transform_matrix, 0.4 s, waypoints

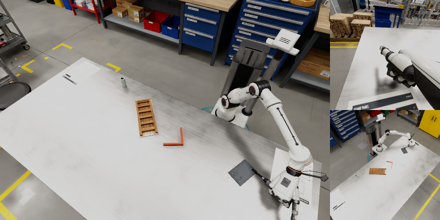R 642 497 771, 15 44 -89, 90 -43 -6, 0, tips 92 136 113, 31 53 86, 7 51 77, -17 52 68, -39 55 87. Base. Camera 1151 50 1847, -54 -32 -78, -51 86 0
matrix: 0.405 0.901 0.154 0.642 0.790 -0.429 0.438 0.497 0.461 -0.056 -0.886 0.771; gripper: 0.000; thumb: 0.092 0.136 0.113; index: 0.031 0.053 0.086; middle: 0.007 0.051 0.077; ring: -0.017 0.052 0.068; little: -0.039 0.055 0.087
base: 0.000 0.000 0.000

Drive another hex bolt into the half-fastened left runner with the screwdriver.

matrix: 0.406 0.901 0.154 0.635 0.789 -0.430 0.439 0.485 0.462 -0.056 -0.885 0.772; thumb: 0.091 0.136 0.113; index: 0.031 0.057 0.083; middle: 0.008 0.055 0.079; ring: -0.017 0.053 0.067; little: -0.040 0.057 0.086
base: 0.000 0.001 0.000
